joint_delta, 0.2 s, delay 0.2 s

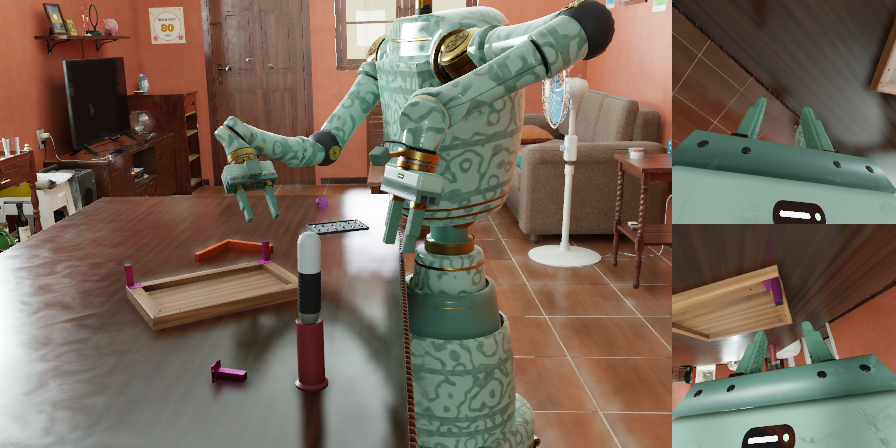R joints 46 -10 -28 70 86 -112 -28, 493 105 126, -15 65 -74, -98 -22 0, 50. L joints 55 107 -72 120 97 -59 45, 334 521 161, 25 4 -97, 18 -98 0, 50. Torso joints 320. Base. Camera 723 1548 483, -26 -93 -26, -96 27 -3

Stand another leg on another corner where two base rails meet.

R444562502621541456681503 B500500500
